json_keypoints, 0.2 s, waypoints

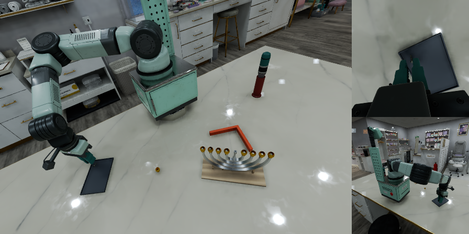R 107 -444 808, -7 6 -100, 69 72 0, 11. Camera 637 -253 1330, -67 29 -68, 51 84 -15
{"arm": {"points": [114.5, -451.1, 927.4, 95.8, -455.6, 808.0, 117.4, -433.0, 807.8]}}

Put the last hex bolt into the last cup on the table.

{"arm": {"points": [118.2, -455.5, 925.2, 95.8, -455.8, 806.3, 117.4, -433.2, 806.3]}}
